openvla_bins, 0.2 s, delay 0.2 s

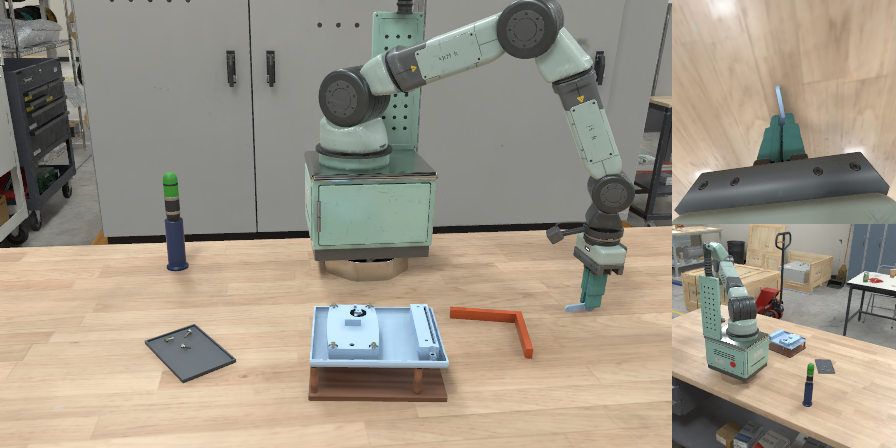R 494 146 1186, -1 94 35, -12 -35 93, 7. Camera 573, 1 -94 -35

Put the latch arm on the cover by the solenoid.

129 120 126 120 132 128 0
